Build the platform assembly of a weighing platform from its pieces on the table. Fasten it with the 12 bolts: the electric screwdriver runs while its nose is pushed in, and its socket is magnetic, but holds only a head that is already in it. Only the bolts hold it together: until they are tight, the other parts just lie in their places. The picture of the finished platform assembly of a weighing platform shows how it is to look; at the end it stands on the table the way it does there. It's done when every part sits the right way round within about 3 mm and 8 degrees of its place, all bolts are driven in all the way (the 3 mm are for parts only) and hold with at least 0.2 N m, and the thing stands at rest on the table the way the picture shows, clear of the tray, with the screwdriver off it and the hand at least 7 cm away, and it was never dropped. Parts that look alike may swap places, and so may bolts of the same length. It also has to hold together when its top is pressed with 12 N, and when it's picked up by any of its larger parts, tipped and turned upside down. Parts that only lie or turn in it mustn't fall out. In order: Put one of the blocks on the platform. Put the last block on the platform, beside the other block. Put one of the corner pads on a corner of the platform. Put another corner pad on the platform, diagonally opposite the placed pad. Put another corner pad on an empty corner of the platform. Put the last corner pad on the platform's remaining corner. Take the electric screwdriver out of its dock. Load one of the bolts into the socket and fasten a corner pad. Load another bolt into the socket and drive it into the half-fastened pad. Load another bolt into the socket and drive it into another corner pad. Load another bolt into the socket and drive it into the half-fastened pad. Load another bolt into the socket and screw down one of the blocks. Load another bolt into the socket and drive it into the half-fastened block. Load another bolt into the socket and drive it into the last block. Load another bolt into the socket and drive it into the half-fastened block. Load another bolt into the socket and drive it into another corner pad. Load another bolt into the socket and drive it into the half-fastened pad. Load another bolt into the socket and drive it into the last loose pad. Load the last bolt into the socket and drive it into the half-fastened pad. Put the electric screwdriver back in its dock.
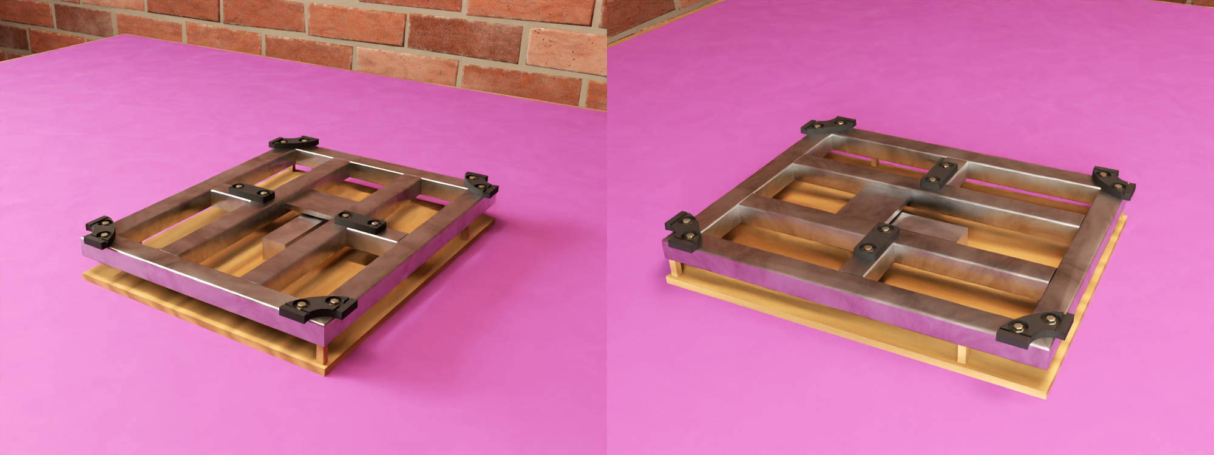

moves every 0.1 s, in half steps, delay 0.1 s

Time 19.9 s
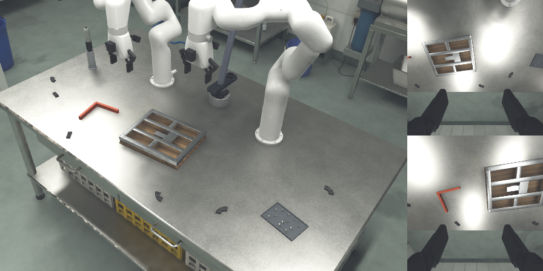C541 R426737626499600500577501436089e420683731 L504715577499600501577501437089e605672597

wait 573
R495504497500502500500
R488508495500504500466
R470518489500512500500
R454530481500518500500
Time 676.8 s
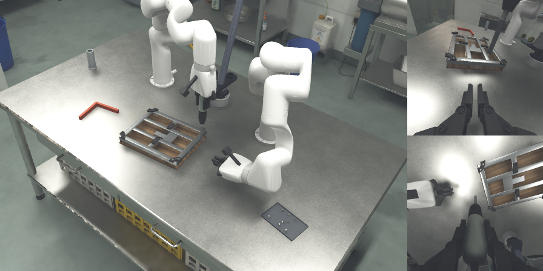C541 R509740570501600499437502578031e470684668 L526791545432531567561472574008e573685563

R508510579500534500500 L557494456527482437500
R506514579502536499500 L557494458525480438500
R506518579502536499500 L557494456525476438500
R508522577501534502500 L554496455523474438500
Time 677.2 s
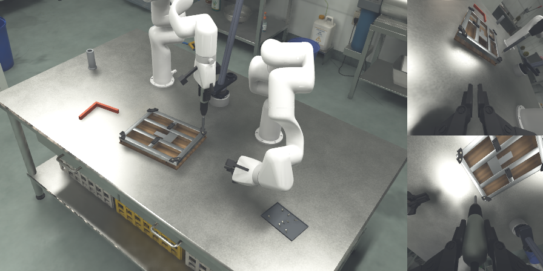C541 R510742587501600498461502592031e467675684 L538789535441547566528436571008e574683565

R508524570500532500500 L554498455521472439500
R505522561500528500500 L556500454521470439500e490502501
R502514539502518499500 L554502455518470442500
R504506524502510499500 L558504454517466440500
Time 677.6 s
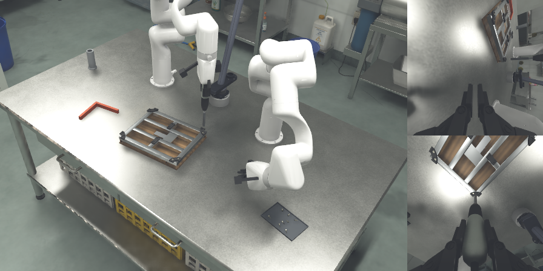C541 R512748602501600498482502598031e465671696 L550789525451561562480423560008e573683566

R502500508 L556508454514462443500
R501500504500502500500 L554512455512460443500
R500500500 L555512457510460444500
L555512457508458444500
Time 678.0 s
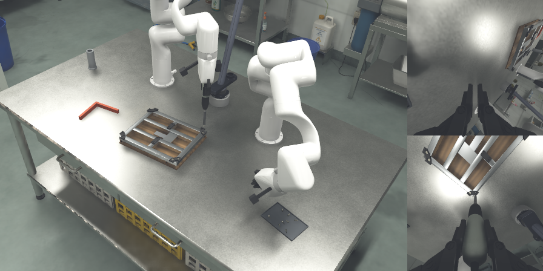C541 R512749604501600498485502599031e465671699 L562791515463573557434436539008e571684565

L555514457507456447500
L555518457505454447500
L554520455501454448500e474518488
L553518457500454451500
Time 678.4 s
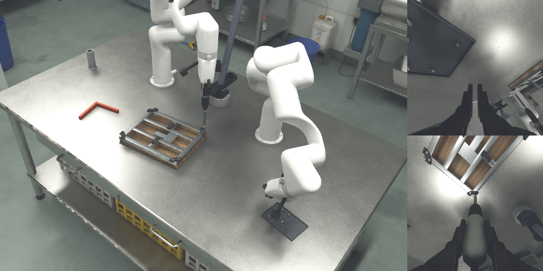C541 R512749604501600498485502599031e465671699 L574794505476583551406468508008e568687562

L548514463499456457500
L539512469497462464500
L526508479498476476500
L513504488499488488500
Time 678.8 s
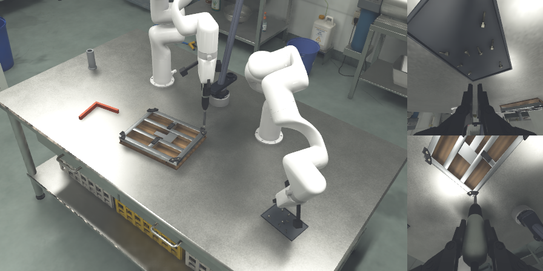C541 R512749604501600498485502599031e465671699 L584797498488589544402497478008e564690559

L505504497498496494500
L502502499
hold
hold
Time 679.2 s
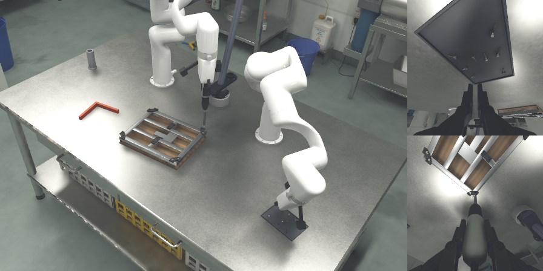C541 R512749604501600498485502599031e465671698 L585798497490589544403501475008e563691559

hold
hold
hold
hold
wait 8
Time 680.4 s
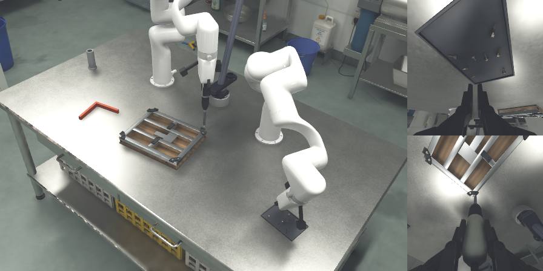C541 R512749604501600498485502599031e465671699 L585798497490589544403501475008e563691559

hold
hold
hold
hold
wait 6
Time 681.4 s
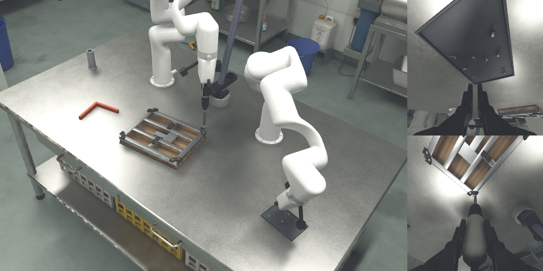C541 R512749604501600498485502599031e465671699 L585798497490589544403501475008e563691559

hold
hold
hold
hold
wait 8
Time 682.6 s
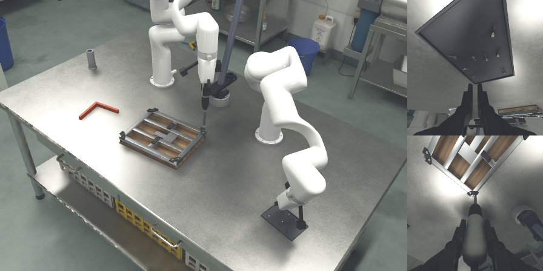C541 R512749604501600498485502599031e465671699 L585798497490589544403501475008e563691559

hold
hold
hold
hold
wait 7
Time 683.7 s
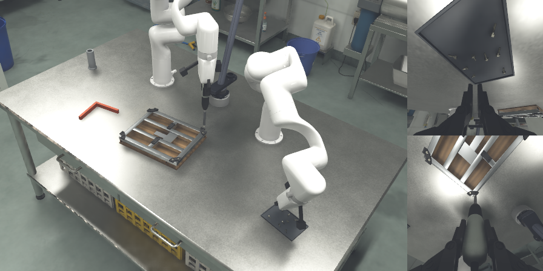C541 R512749604501600498485502599031e465671699 L585798497490589544403501475008e563691559

hold
hold
hold
hold
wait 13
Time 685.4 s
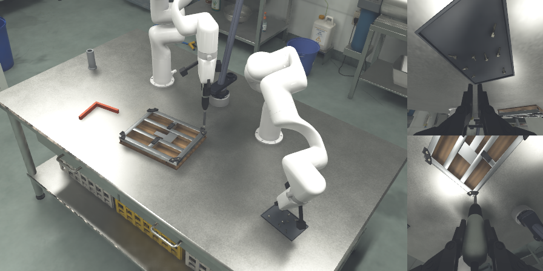C541 R512749604501600498485502599031e465671699 L585798497490589544403501475008e563691559

hold
hold
hold
hold
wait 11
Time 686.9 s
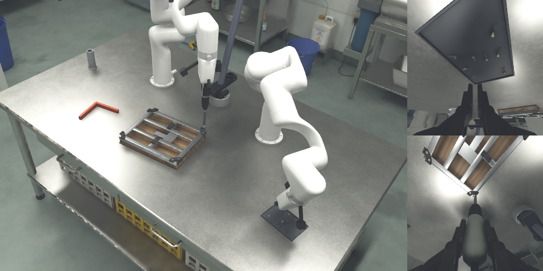C541 R512749604501600498485502599031e465671699 L585798497490589544403501475008e563691559

hold
hold
hold
hold
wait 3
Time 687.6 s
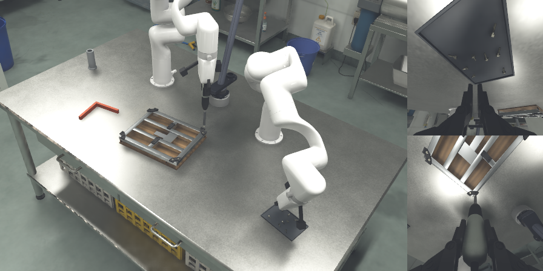C541 R512749604501600498485502599031e465671699 L585798497490589544403501475008e563691559

hold
hold
hold
hold
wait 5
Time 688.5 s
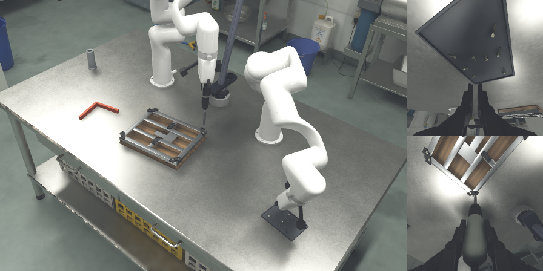C541 R512749604501600498485502599031e465671699 L585798497490589544403501475008e563691559

hold
hold
hold
hold
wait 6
